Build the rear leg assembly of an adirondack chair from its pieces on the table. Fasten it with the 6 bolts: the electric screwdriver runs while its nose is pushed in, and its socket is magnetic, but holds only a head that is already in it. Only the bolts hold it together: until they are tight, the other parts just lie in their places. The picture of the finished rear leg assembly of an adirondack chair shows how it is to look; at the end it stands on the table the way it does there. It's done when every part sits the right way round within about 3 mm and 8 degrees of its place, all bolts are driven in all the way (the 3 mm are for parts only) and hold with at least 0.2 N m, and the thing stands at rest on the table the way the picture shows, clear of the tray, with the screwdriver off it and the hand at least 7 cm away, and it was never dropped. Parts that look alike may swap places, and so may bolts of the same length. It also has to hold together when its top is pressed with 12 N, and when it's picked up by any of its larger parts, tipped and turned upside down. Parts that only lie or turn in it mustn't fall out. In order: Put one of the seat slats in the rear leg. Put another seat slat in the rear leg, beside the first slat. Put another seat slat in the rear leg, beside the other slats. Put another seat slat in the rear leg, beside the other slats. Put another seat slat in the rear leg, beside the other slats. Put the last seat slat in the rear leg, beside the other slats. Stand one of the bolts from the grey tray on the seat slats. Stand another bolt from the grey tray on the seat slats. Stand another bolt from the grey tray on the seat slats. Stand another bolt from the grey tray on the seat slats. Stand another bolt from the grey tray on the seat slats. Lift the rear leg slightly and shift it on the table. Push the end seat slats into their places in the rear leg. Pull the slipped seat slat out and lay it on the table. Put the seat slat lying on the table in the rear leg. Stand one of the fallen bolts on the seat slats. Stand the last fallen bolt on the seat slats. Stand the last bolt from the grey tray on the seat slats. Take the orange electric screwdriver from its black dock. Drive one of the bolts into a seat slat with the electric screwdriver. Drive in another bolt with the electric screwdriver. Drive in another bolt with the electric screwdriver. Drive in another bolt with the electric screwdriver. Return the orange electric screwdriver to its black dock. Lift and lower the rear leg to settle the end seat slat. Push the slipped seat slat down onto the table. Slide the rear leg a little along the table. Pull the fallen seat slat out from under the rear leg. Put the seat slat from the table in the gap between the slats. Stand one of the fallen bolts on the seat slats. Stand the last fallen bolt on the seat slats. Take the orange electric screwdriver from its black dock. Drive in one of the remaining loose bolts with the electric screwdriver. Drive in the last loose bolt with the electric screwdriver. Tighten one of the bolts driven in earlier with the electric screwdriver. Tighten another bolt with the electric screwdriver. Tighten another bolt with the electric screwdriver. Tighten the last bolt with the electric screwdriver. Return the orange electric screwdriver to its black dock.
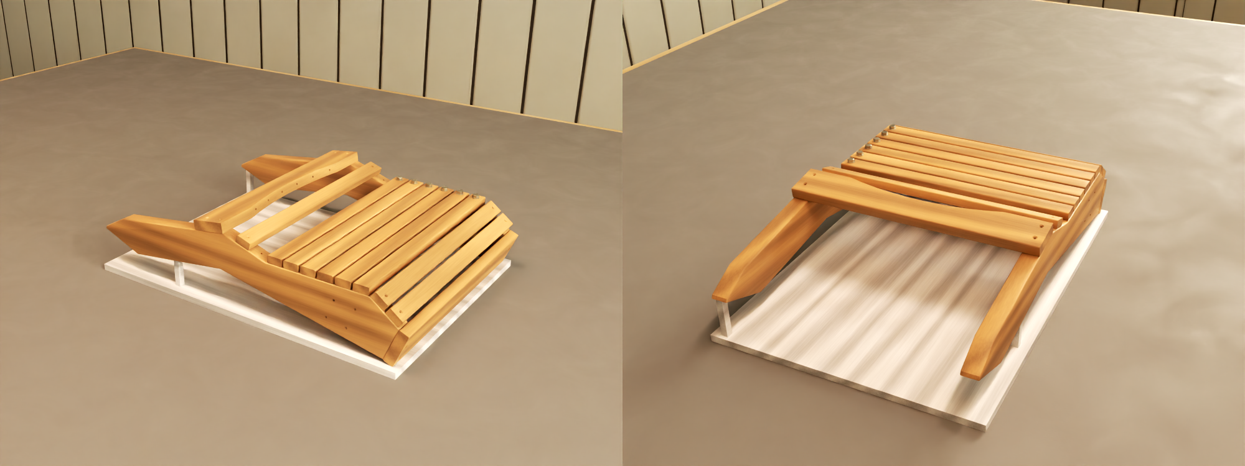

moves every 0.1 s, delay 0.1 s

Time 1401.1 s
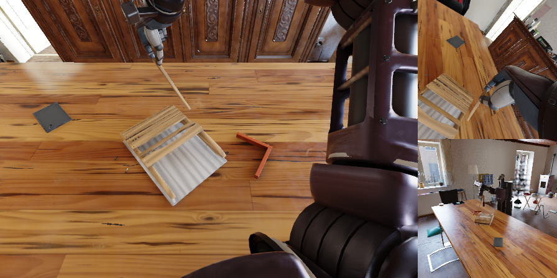C554 R472556349499600501431498573003t513530603i513552605m506538553r492536547l482535543e553515317 E476553

R474495491505492496500
R470498490506490496500
R468500490506489496500
R468500489506489495500
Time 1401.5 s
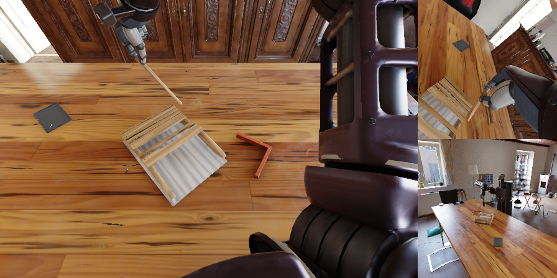C554 R462555346504600508423498564003t513530603i513552605m506538553r492536547l482535543e545512317 E476553

R468500488506490495500t501510496
R467499488506490496500e470495496
R467499488506490497500
R467500489507489497500
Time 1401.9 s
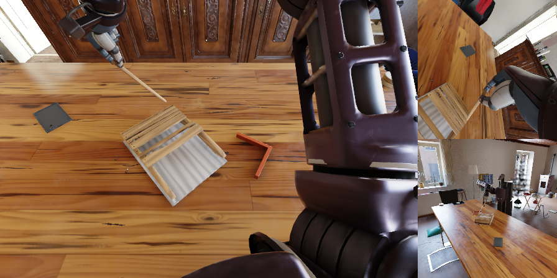C554 R450555342508598516415498553003t513530603i513551605m506538553r492536547l482535543e533511317 E476553

R468500488507489497500
R468500488507490497500
R468500488507490497500
R468500489507490497500e472500492
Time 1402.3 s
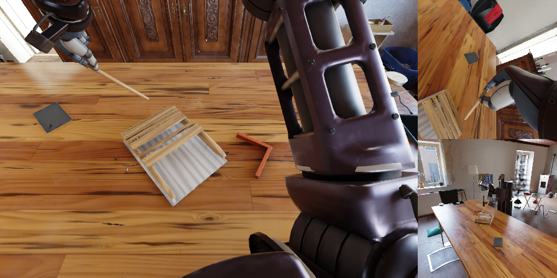C554 R438555339510596526408498540003t513530603i513551605m506538553r492536547l482535543e522511315 E476553

R469500488507489498500
R469500488507489498500
R470500489507489499500t501511497
R470500490507490499500
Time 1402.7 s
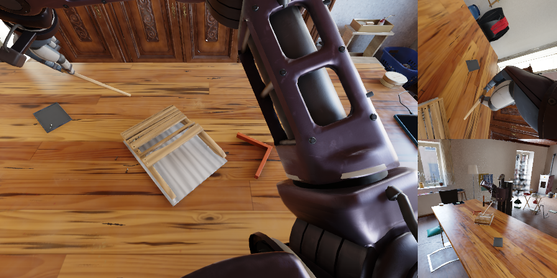C554 R426555335509593536403499526003t513530603i513551605m506538553r492536547l482535543e511511313 E476553

R472501491507490499500
R476505491507491498500
R483510493505494499500
R490514495503496500500e492513503
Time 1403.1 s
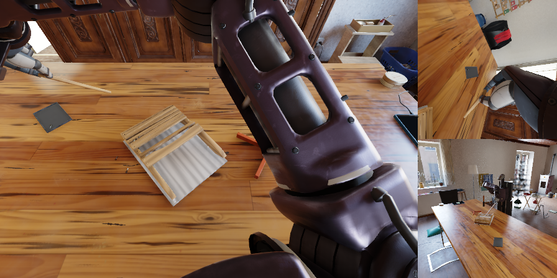C554 R416556332505589545401499514003t513530604i513551605m506538553r492536547l482535543e502514310 E476553

R496518498
R500520499
R500518499
R500514498
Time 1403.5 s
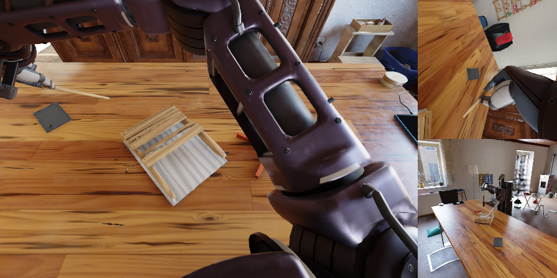C554 R414563332504588547401499511003t513530604i513551605m506538553r492536547l482535543e500519311 E476553

R499508498
R500504499
hold
hold
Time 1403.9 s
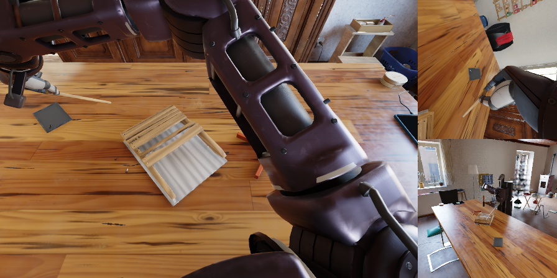C554 R414566332504588546401498511003t513530604i513551605m506538553r492536547l482535543e500521312 E476553

hold
hold
hold
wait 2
R500501498
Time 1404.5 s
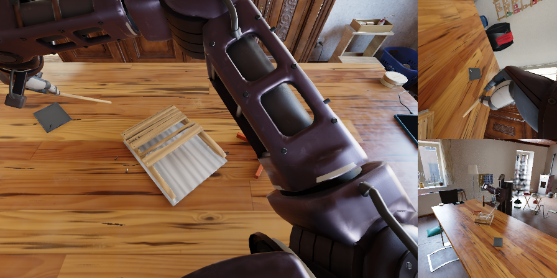C554 R414566332504588546401498511003t513530604i513551605m506538553r492536547l482535543e500521312 E476553

R500504498
R500508499
R500512500
R500514500
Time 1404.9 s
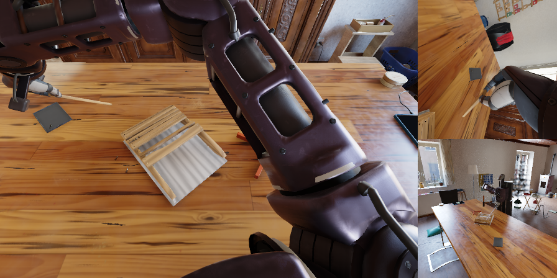C554 R414568332504588547401498511003t513530604i513551605m506538553r492536547l482535543e500521312 E476553

R500516499
R500516498
R499516498
R499515498e498513504
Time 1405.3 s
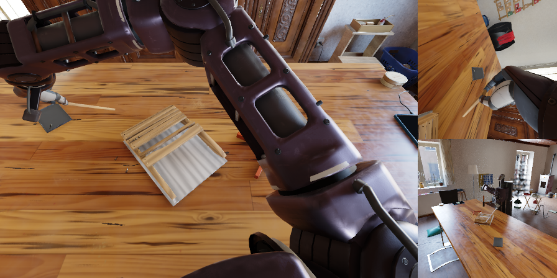C554 R414575332504588546401498511003t513530604i513551605m506538553r492536547l482535543e500524313 E476553

R499514497
R500511494
R500508490499500500500
R499506485e498510503
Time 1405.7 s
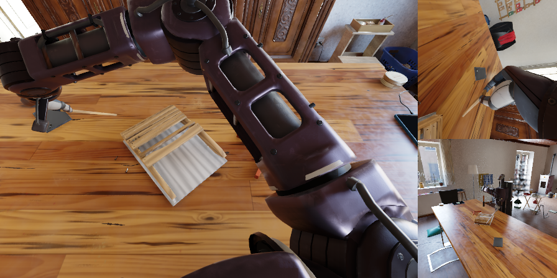C554 R413580331504589546401498511003t513530604i513551605m506538553r492536547l482535543e499528314 E476553

R498505483499500500500e498515504
R498504484499500500500e497517504
R498504484498500500500e497516502
R497503484e496516502
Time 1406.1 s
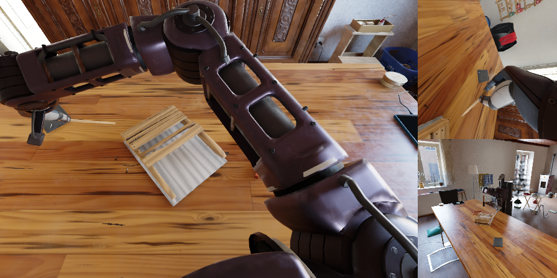C554 R413582325504589545401499511003t513530604i513551605m506538553r492536547l482535543e498533316 E476553

R498504483499500500500e496517501
R498503484499500500500e496516501
R498505484498500500500
R498503484e496510499
